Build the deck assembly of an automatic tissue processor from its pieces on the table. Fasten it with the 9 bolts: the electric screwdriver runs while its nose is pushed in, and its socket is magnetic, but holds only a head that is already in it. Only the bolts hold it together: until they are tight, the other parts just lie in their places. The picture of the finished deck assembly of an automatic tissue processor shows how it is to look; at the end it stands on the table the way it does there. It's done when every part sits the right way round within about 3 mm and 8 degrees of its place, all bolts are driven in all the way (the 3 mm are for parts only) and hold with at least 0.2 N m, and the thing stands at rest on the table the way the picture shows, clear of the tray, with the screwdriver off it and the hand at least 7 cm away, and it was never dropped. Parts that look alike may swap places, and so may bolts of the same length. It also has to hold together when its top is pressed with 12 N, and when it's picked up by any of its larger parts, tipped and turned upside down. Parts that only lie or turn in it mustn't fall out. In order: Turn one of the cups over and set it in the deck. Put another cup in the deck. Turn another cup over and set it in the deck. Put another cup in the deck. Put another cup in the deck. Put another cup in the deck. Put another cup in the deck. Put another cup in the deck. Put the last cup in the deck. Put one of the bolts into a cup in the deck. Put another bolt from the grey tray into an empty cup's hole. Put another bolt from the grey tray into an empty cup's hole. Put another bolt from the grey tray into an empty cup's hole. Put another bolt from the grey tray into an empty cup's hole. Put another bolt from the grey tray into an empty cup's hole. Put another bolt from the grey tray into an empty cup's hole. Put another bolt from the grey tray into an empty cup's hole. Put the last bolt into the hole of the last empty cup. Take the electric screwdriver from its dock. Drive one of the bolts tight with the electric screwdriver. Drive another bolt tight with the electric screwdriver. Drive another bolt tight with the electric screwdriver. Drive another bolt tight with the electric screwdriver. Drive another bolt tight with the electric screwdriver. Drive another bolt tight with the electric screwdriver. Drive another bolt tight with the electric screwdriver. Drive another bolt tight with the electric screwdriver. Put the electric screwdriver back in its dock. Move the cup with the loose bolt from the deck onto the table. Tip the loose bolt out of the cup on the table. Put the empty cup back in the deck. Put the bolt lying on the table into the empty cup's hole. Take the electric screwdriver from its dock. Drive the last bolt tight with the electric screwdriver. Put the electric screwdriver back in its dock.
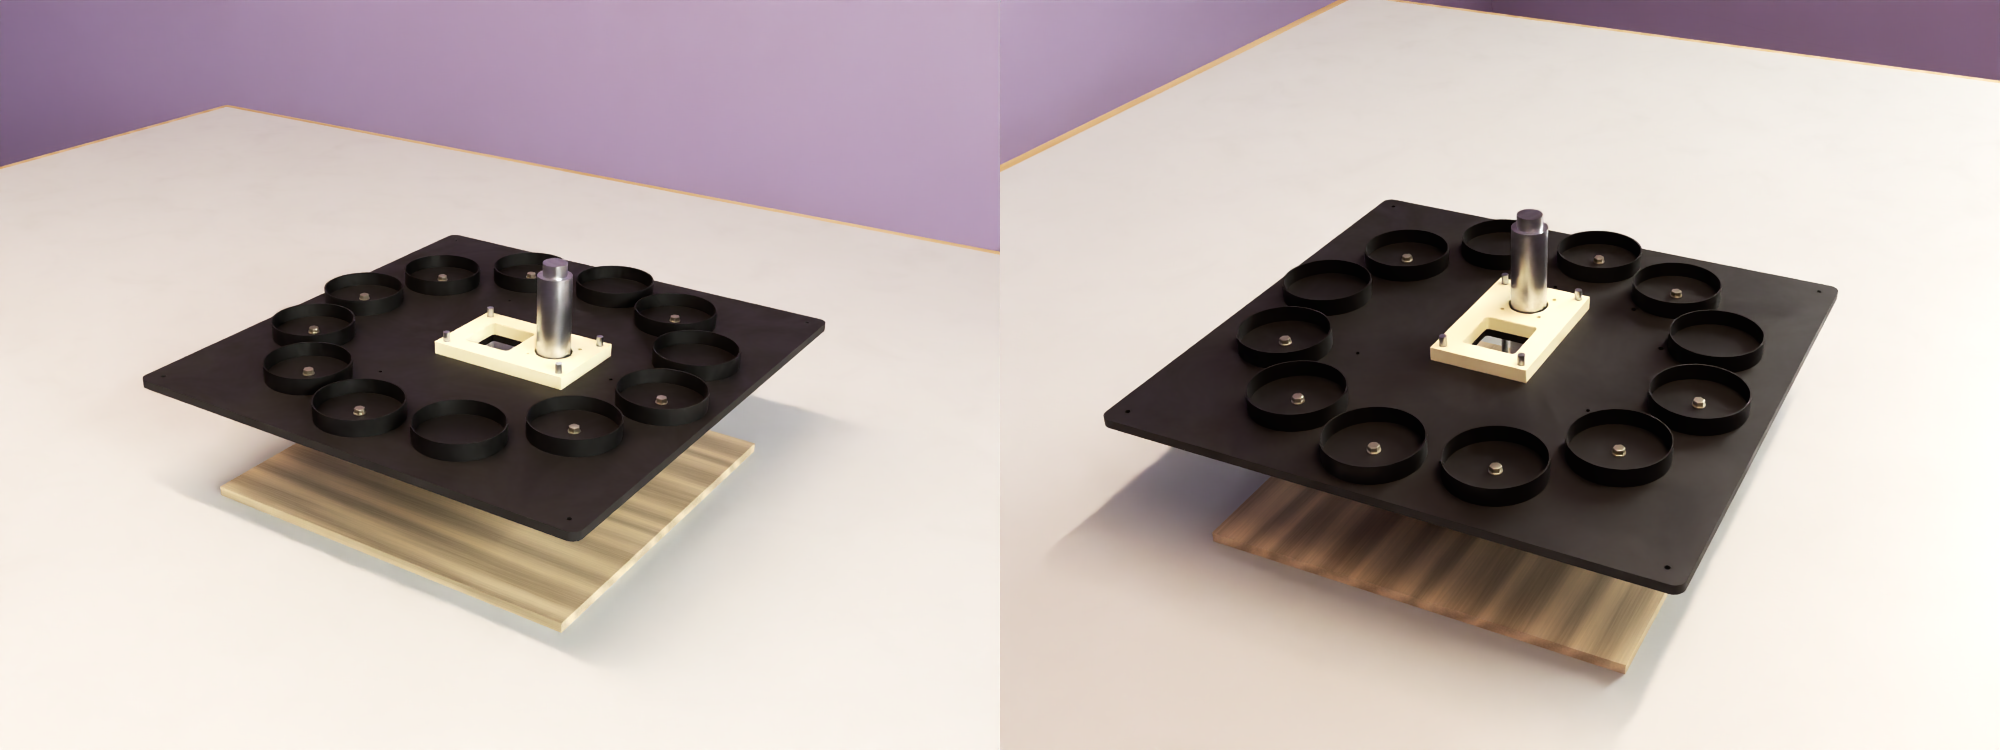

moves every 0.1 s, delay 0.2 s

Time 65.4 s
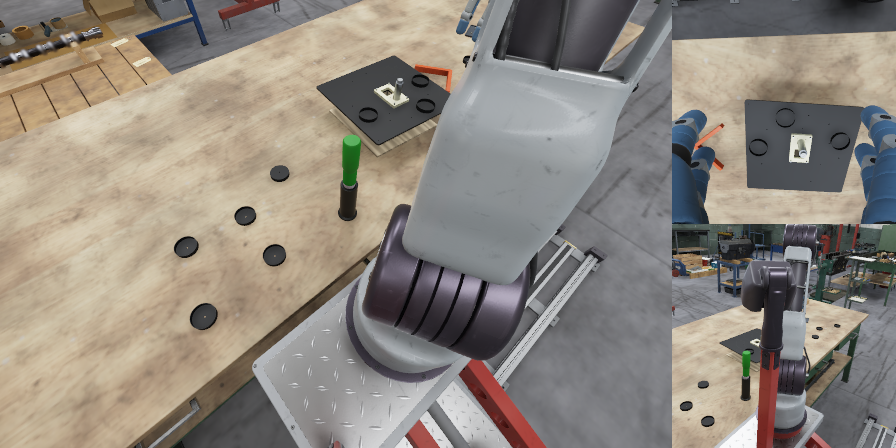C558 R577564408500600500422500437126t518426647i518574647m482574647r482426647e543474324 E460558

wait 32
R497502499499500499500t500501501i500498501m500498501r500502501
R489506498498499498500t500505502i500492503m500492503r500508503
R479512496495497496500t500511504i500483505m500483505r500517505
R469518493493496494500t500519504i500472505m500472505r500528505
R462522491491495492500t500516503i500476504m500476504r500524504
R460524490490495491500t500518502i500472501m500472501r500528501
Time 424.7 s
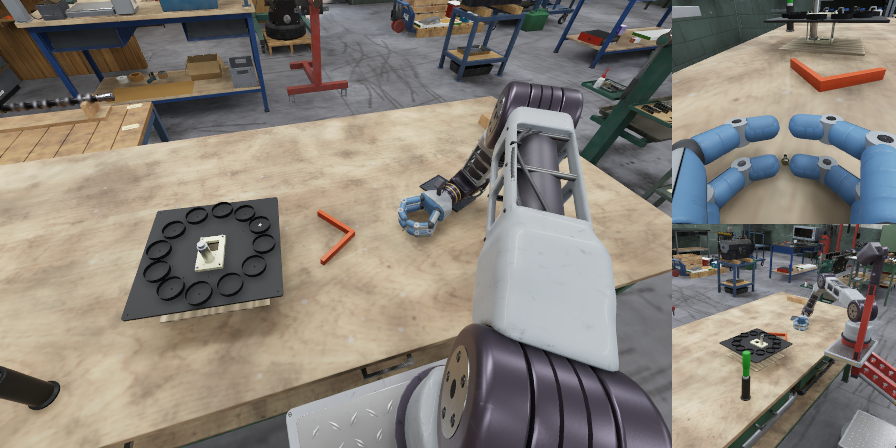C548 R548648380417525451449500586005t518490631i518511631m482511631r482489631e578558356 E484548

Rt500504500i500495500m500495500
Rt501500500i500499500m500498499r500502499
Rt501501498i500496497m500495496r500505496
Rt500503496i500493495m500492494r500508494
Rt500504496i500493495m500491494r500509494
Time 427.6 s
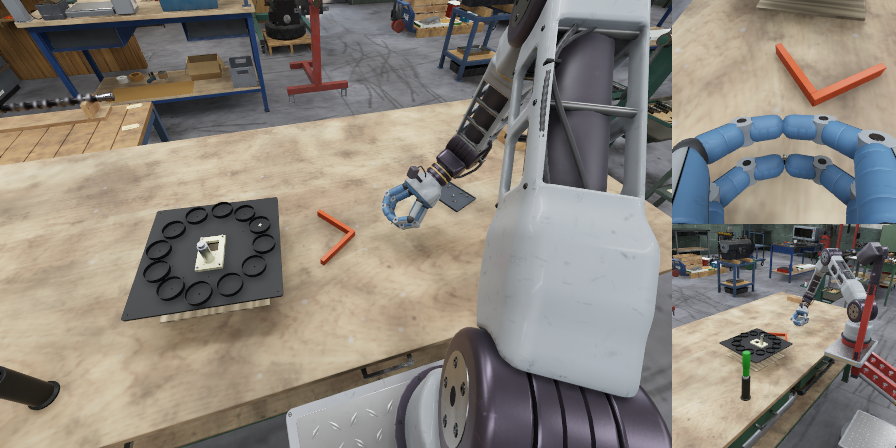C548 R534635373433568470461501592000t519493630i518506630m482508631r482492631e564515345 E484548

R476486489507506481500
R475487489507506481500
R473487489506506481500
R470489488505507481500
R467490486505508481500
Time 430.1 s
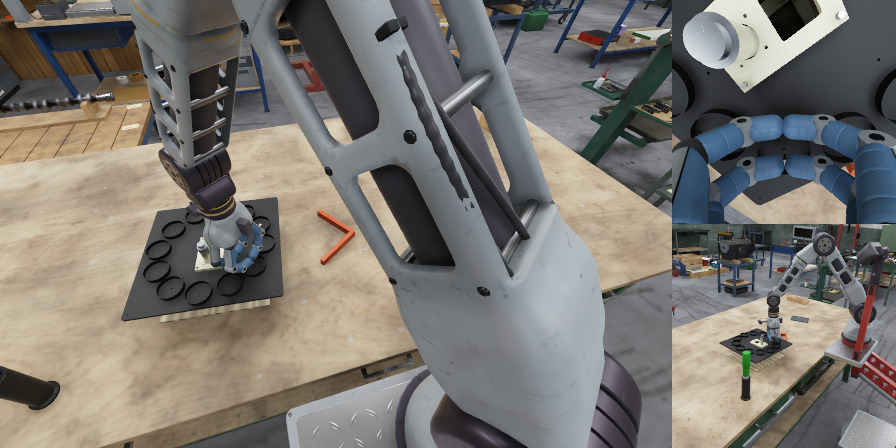C548 R450628339506600498540500592000t519493630i518506630m482508631r482492631e489490303 E484548

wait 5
R500502500500502501500
R501504499501505501500
R501505499501504501500
R500504499
hold
R500501500
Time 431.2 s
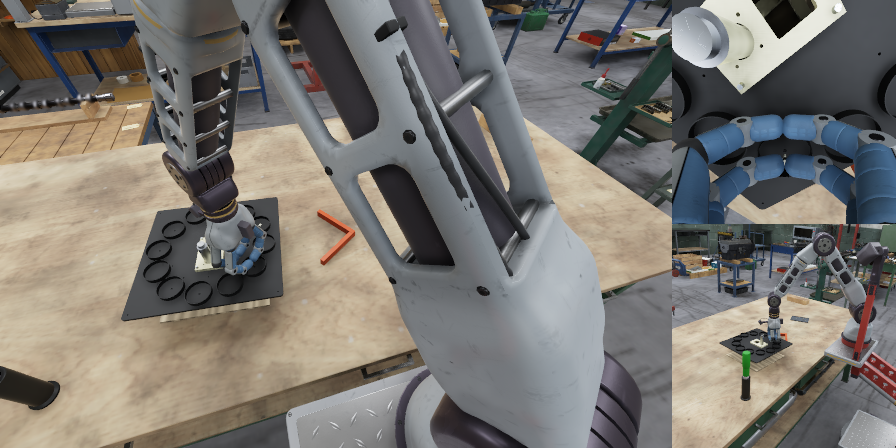C548 R450629339505600498544499590000t519493630i518506630m482508631r482492631e489490303 E484548

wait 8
R500501500
hold
R500501500
hold
hold
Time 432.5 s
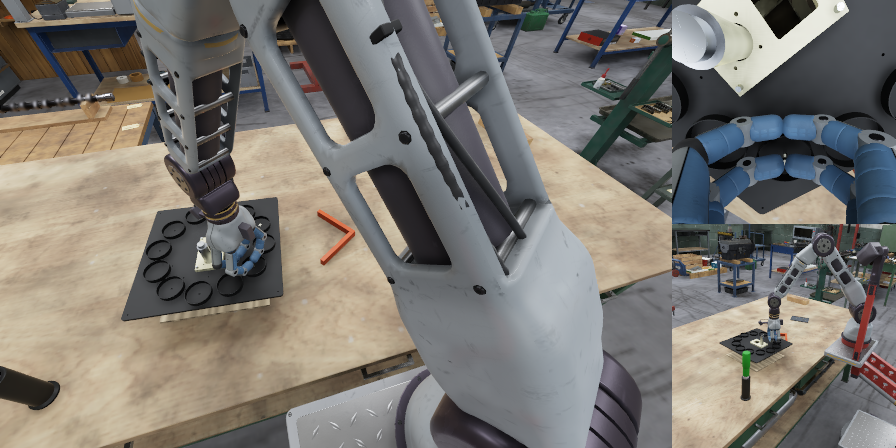C548 R450630339504600498544500590000t519493630i518506630m482508631r482492631e489491304 E484548

hold
hold
R501501500
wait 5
R500501500
hold
hold
hold
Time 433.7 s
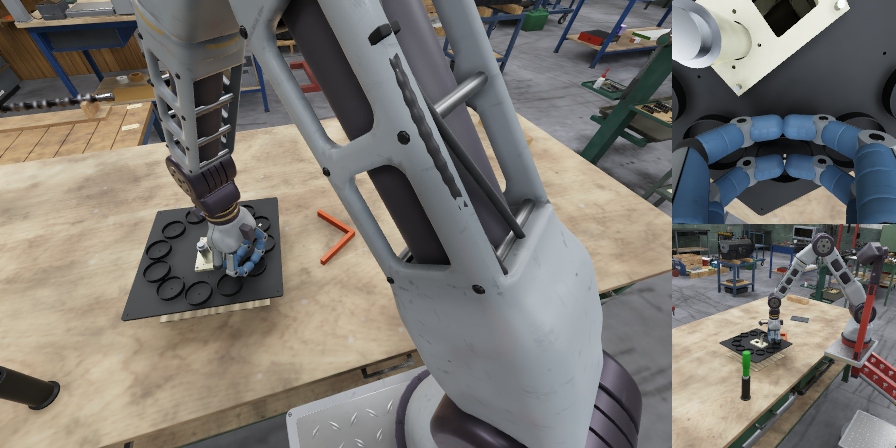C548 R450631339504600498544500590000t519493630i518506630m482508631r482492631e488491304 E484548

R499501501
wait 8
Ri500500499m500497498r500503498
Rt500498500i500502501m500500499r500500499
Rt500496500i500505501m500502499r500498499
Rt500496501m500503500r500497500
Ri500504501
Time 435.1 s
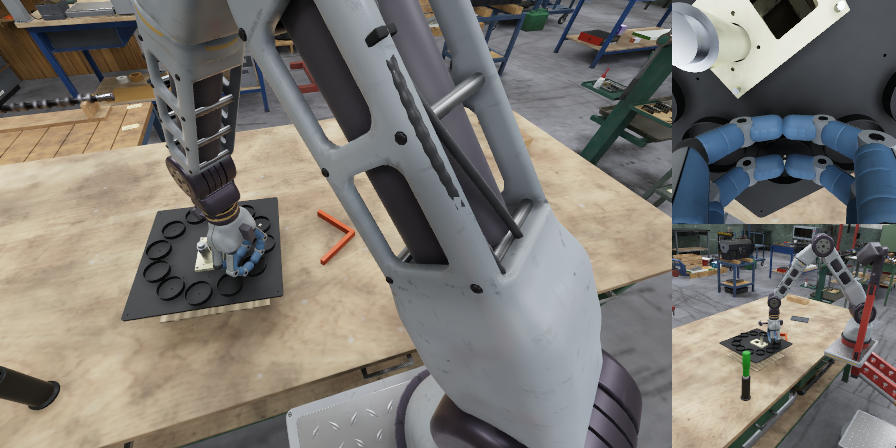C548 R450631339504600498544500590000t519492630i518506629m482508630r482492631e488491304 E484548

hold
R500499500
R500498500
R500496500
R500494500
